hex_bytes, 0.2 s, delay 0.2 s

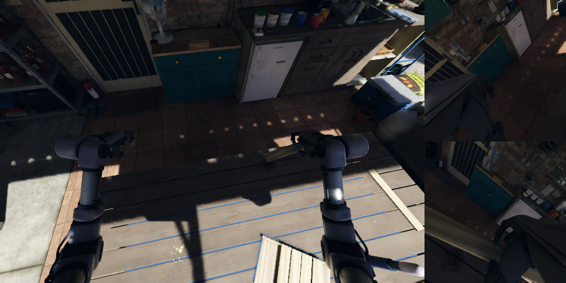R 384 608 321, 0 100 0, -18 0 98, 21, tips 16 22 109, 23 71 110, 5 45 63, -12 43 56, -28 40 51. L -386 607 319, 0 100 0, -17 0 -99, 30, tips 16 -16 108, 24 -78 109, 5 -43 74, -11 -40 66, -27 -38 59. Base. Head 0 60. Camera 1595, 0 87 50, 100 0 0

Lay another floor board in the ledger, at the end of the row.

800800800800800800F0F800800800800800800800800800800800800800800800800800800800800800AE88008008008008008008008008008008008008008008005D09496BC800800
